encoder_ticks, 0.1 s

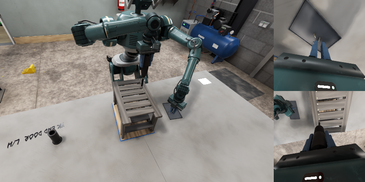R joints 109 33 -82 104 -70 103 -106, 403 -110 367, 0 0 -100, 0 -100 0, 37. L joints 92 10 -131 66 -69 54 157, 538 94 31, 1 1 -100, 95 31 1, 12. Torso joints 395. Base. Camera 914 -435 735, -63 36 -69, 41 90 10
3287,2429,1112,3231,1253,3224,842,37,3095,2159,555,2801,1263,2666,3837,12,395,0,0,2048

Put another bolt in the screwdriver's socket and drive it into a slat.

3281,2430,1110,3233,1247,3220,841,0,3094,2159,556,2798,1264,2667,3835,12,395,0,0,2048
